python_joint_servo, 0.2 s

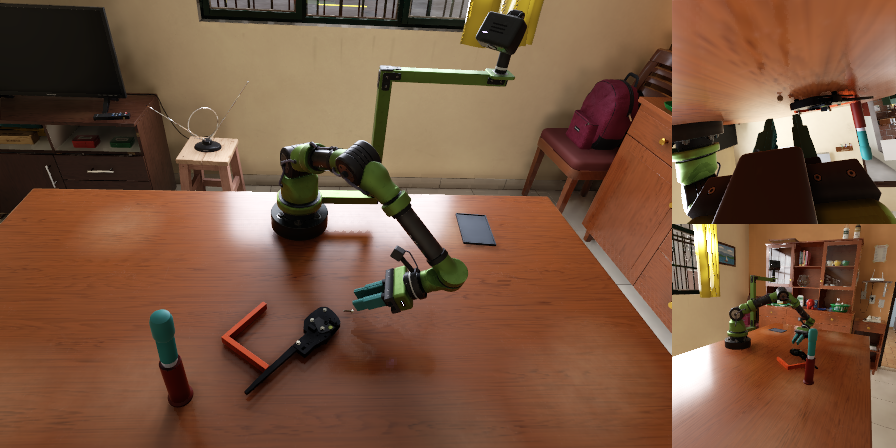R joints -25 60 25 79 -96 132 -64, 355 149 50, -15 -85 -51, 98 -18 0, 25. Camera 1037 26 797, -79 7 -61, 4 100 5
arm.servo_j([-0.437, 1.039, 0.437, 1.378, -1.677, 2.302, -1.116])
arm.gripper.move(0.025)

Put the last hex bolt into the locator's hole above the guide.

arm.servo_j([-0.394, 1.064, 0.480, 1.411, -1.702, 2.274, -1.064])
arm.gripper.move(0.015)
